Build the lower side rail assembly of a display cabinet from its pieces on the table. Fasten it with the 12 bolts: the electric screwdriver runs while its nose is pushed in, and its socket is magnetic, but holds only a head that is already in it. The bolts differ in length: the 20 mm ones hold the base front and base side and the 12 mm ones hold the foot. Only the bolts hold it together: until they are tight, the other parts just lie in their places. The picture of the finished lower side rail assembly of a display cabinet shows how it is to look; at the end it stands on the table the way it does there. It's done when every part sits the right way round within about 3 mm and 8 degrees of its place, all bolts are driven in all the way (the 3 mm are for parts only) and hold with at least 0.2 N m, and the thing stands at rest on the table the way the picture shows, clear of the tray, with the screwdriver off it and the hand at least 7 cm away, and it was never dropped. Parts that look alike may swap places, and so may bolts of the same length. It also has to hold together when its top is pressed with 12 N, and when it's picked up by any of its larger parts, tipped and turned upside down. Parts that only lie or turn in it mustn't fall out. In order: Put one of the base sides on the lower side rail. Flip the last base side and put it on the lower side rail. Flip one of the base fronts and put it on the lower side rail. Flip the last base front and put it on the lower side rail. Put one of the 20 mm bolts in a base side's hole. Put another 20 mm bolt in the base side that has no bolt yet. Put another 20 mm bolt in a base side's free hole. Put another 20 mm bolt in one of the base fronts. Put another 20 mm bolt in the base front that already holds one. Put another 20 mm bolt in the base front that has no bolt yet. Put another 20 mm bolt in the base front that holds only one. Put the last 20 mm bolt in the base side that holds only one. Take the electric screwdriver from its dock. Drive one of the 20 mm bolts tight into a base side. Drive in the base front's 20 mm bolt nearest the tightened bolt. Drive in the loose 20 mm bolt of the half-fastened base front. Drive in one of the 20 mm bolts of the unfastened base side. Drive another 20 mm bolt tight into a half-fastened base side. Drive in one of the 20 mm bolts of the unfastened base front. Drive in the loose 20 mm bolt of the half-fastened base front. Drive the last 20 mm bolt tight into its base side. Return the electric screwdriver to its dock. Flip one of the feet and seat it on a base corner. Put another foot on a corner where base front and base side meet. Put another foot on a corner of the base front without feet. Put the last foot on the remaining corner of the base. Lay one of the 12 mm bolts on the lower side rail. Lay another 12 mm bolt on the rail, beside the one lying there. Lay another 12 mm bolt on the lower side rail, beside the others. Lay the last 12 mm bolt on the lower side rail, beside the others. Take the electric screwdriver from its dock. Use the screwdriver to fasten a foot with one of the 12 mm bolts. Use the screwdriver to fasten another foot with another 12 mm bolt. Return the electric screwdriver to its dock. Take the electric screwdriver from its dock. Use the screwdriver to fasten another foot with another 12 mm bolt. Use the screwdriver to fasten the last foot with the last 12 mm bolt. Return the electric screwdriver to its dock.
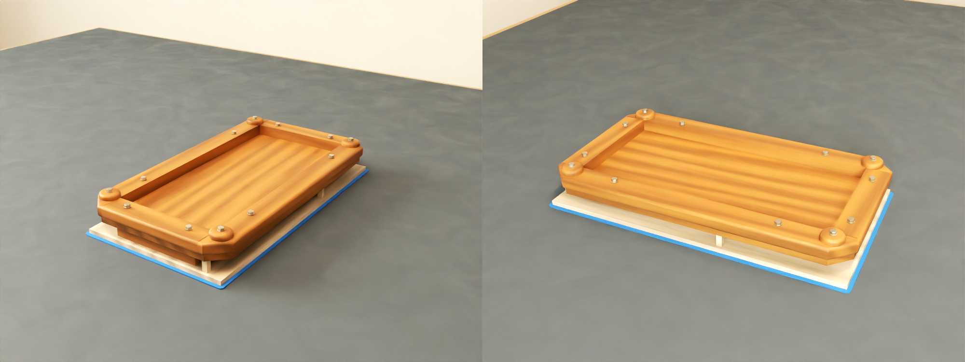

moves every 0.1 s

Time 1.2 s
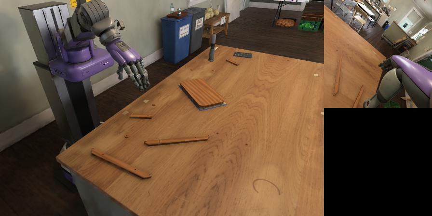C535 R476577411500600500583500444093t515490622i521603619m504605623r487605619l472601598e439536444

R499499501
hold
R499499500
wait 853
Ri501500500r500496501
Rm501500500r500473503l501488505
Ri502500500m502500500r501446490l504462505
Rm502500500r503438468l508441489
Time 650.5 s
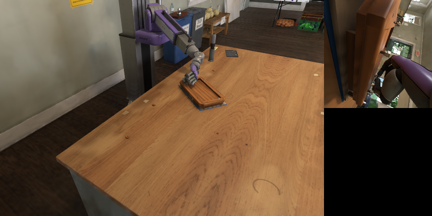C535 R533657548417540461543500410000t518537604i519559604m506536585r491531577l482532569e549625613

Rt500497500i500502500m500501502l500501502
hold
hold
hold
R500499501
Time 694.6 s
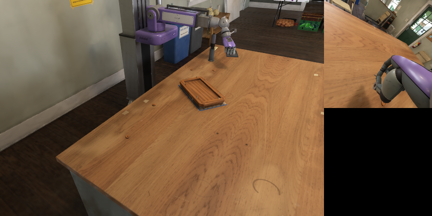C535 R621643620502600499525499403000t518543602i520554602m507533570r492529564l483531557e588592660

R476500453496490505500
R476500453496491506500
R475500453495491506500
R476499453495491506500
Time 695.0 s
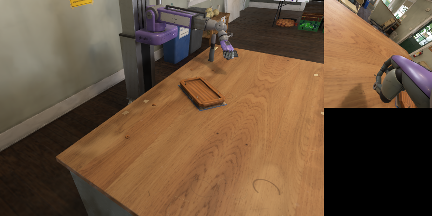C535 R611644600494600493538496408000t518543602i520554602m507533570r492529564l483531557e581593645

R476499453495490506500
R476500454494490506500
R476500455494491506500
R475500454494491506500
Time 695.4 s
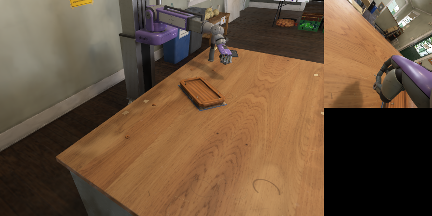C535 R602644583488598486550494413000t518543602i520554602m507533570r492529564l483531557e573594630

R476500453493491507500
R476500453492490507500
R476500454493490507500i501497499
R476500454493491507500
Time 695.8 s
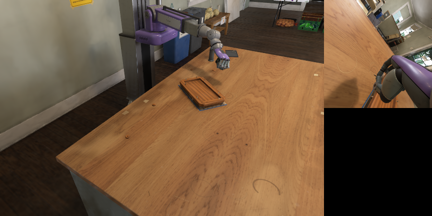C535 R591644561480594473563492423000t518543603i520554603m507533570r492529564l483531557e566595615

R476500454492491508500
R476500454492491508500
R477501454492491509500i500497498
R477503454492491509500
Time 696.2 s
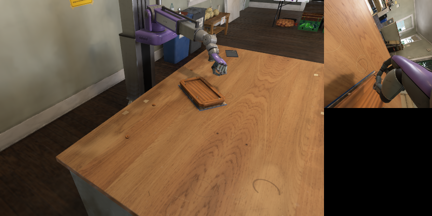C535 R582644541473588460574492433000t518543603i520554603m507533570r492529564l483531557e560598601

R477506456492491509500
R476508455492491510500
R476508455492492510500t501505496
R476507455492493510500
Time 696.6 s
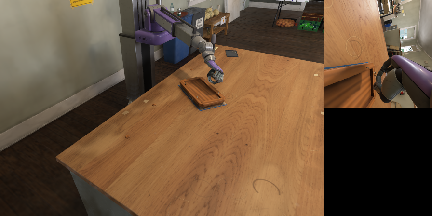C535 R572647522467579448582497443000t518543603i520554603m507533570r492529564l483531557e553602586

R477507456493494508500
R476508455495497507500
R477507456497500504500
R479505459498502502500
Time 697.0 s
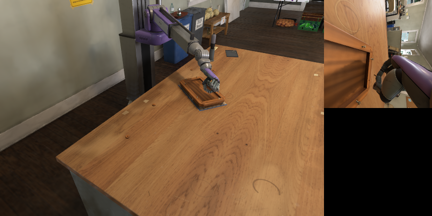C535 R562650503462573442584500446000t518543603i520554603m507533570r492529564l483531557e547607570

R484507469499503501500
R490510483499502500500
R496509493
R499504499i500497499
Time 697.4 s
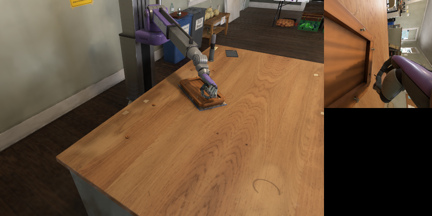C535 R559654496461572443583500444000t518543603i520554603m507533570r492529564l483531557e545611562

hold
hold
R500499501
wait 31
Ri500498499
hold
Rt500503498i501497497
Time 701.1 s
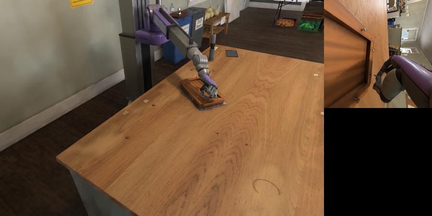C535 R559654496461572443583500444000t518543603i520554603m507533570r492529564l483531557e545611562

R500500501495500503500t500502499i501497498
R500501502489501507500t500501499i501498498m500500501l501500501
R501502503486501510500i500498499m500500503r499500500l501500502
R501502503484500511500t500501500i500499499m500500504r499500501l501500503
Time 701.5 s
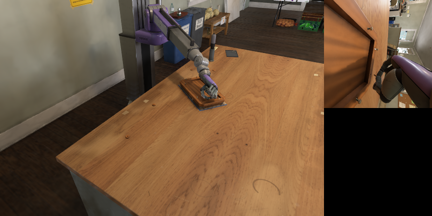C535 R559655496455561435582500443000t518543603i520554602m507533571r492529564l483531557e548616566

R501504502487500509500m500500504r500500502l500500504
R501504502491500506500m500501504r500500503l500500504
R500502501495500503500m500501504l500500504
Rt499500500r500500502
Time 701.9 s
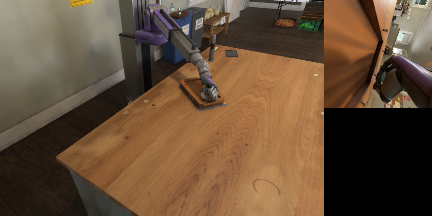C535 R559656497450547427582500443000t518543603i520554602m507533576r492529568l483531561e550623570

Rm500500502l501501503
Ri500499500r500500501
Rm500500501
Rm500500501
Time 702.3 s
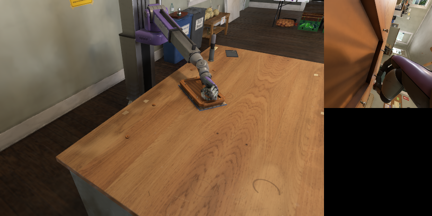C535 R559656497450547427583500444000t517543603i520554603m507533578r492530570l483531563e550623570

Rl500500501
hold
Rm500501501
R499500500r499500500
R499501500
R499501500
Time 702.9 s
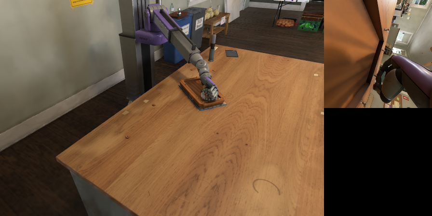C535 R559657497450547427582500443000t517543603i520554603m507534579r491530571l483531564e550623570

R499501500
Rl501500501
R499500501
hold
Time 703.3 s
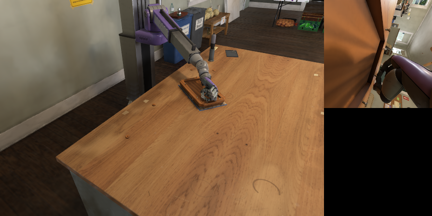C535 R559657496450547427582500443000t517543603i520554603m507534580r491530571l483531565e550624570

hold
hold
hold
hold
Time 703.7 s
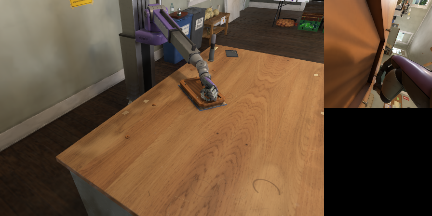C535 R559657497450547427582500443000t517543603i520554603m507534580r491530571l483531565e550624570

hold
hold
hold
hold
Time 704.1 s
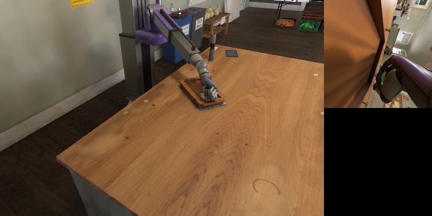C535 R559657497450547427582500443000t517543603i520554603m507534580r491530571l483531565e550624570

hold
hold
hold
R500498500
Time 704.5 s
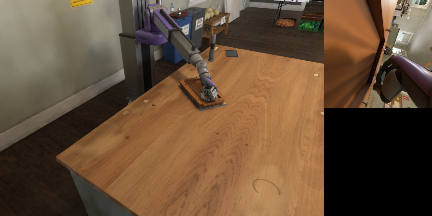C535 R559657497450547427582500443000t517543603i520554603m507534580r491530571l483531565e550624570

R500497501
hold
R500498502
hold
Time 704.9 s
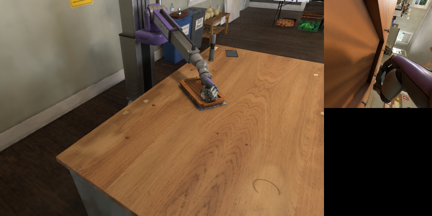C535 R559657497450547427582500443000t517543603i520554603m507534580r491530571l483531565e550623570

hold
hold
hold
hold
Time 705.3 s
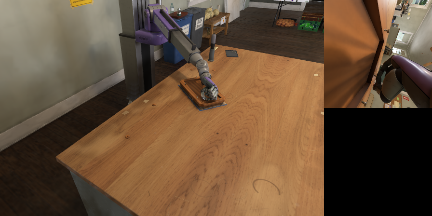C535 R559657497450547427582500443000t517543603i520554603m507534580r491530571l483531565e550623570

hold
hold
R500499500
hold
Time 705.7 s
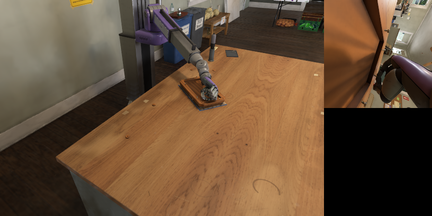C535 R559657497450547427582500443000t517543603i520554603m507534580r491530571l483531565e550623570

hold
R499499500
R499500500
hold
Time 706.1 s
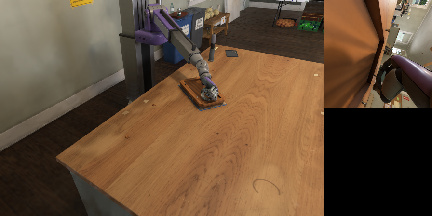C535 R559657496450547427582500443000t517543603i520554603m507534580r491530571l483531565e550624570

hold
hold
hold
hold
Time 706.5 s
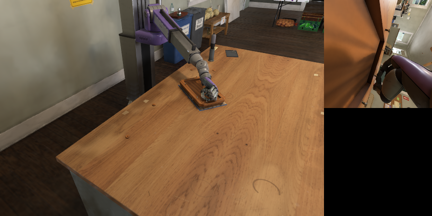C535 R559657497450547427582500443000t517543603i520554603m507534580r491530571l483531565e550624570

hold
hold
hold
hold
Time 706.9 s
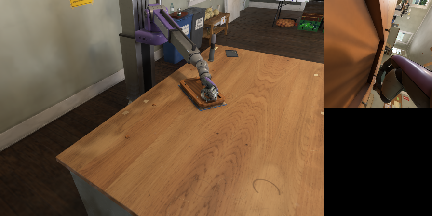C535 R559657497450547427582500443000t517543603i520554603m507534580r491530571l483531565e550624570

hold
hold
R499500501
hold
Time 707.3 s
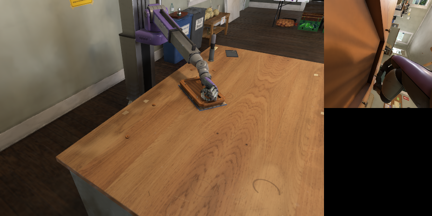C535 R559657497450547427582500443000t517543603i520554603m507534580r491530571l483531565e550624570

R500500500
R500500500
hold
hold
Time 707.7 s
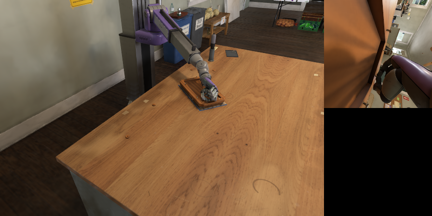C535 R559657496450547427582500443000t517543603i520554603m507534580r491530571l483531565e550624570

hold
hold
hold
hold
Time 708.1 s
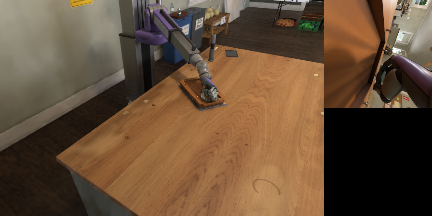C535 R559657496450547427582500443000t517543603i520554603m507534580r491530571l483531565e550624570

hold
hold
hold
hold
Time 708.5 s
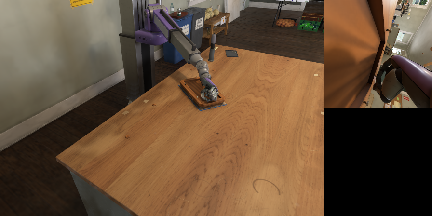C535 R559657496450547427582500443000t517543603i520554603m507534580r491530571l483531565e550624570

hold
hold
hold
hold
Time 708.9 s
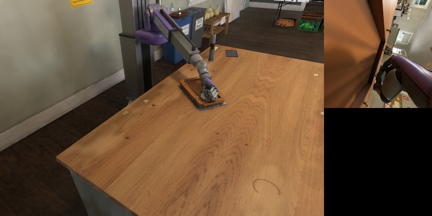C535 R559657496450547427582500443000t517543603i520554603m507534580r491530571l483531565e550624570

hold
hold
hold
hold
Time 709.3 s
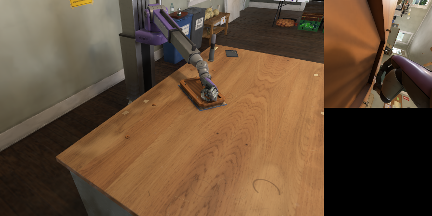C535 R559657496450547427582500443000t517543603i520554603m507534580r491530571l483531565e550624570

hold
hold
hold
hold
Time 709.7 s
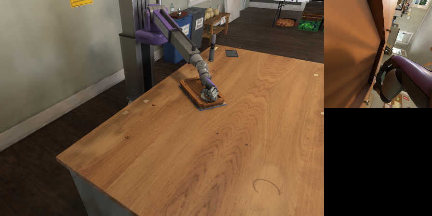C535 R559657496450547427582500443000t517543603i520554603m507534580r491530571l483531565e550624570

hold
hold
hold
hold
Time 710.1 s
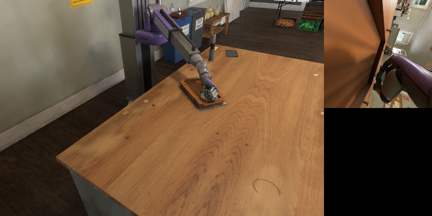C535 R559657496450547427582500443000t517543603i520554603m507534580r491530571l483531565e550624570

hold
hold
hold
hold
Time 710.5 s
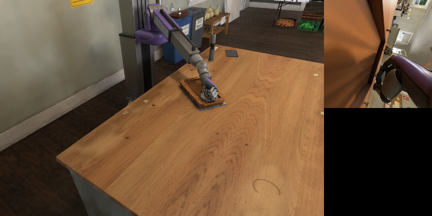C535 R559657496450547427582500443000t517543603i520554603m507534580r491530571l483531565e550624570

hold
hold
hold
hold
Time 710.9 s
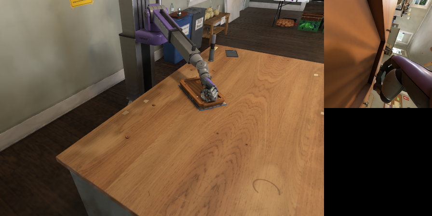C535 R559657496450547427582500443000t517543603i520554603m507534580r491530571l483531565e550624570

hold
hold
hold
hold
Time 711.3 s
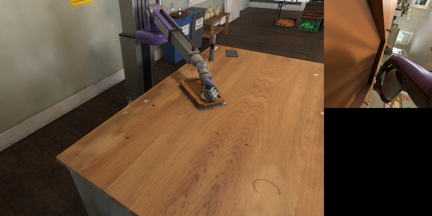C535 R559657496450547427582500443000t517543603i520554603m507534580r491530571l483531565e550624570

hold
hold
hold
hold
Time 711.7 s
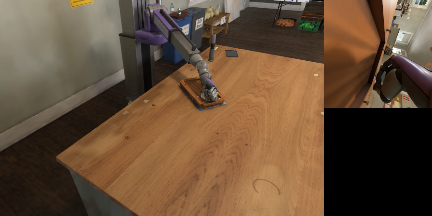C535 R559657496450547427582500443000t517543603i520554603m507534580r491530571l483531565e550624570

hold
hold
hold
hold
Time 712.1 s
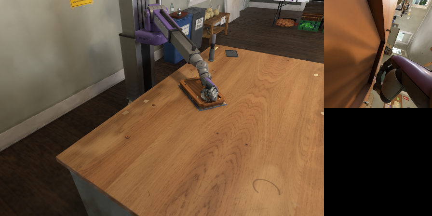C535 R559657496450547427582500443000t517543603i520554603m507534580r491530571l483531565e550624570

hold
hold
hold
hold
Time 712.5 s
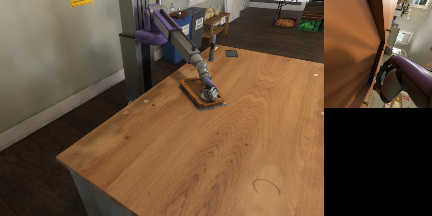C535 R559657496450547427582500443000t517543603i520554603m507534580r491530571l483531565e550624570

hold
hold
hold
hold
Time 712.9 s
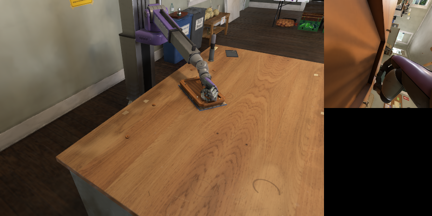C535 R559657496450547427582500443000t517543603i520554603m507534580r491530571l483531565e550624570

hold
hold
hold
hold
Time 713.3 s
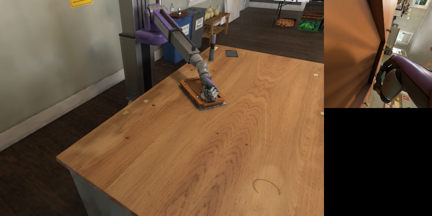C535 R559657496450547427582500443000t517543603i520554603m507534580r491530571l483531565e550624570

hold
hold
hold
hold
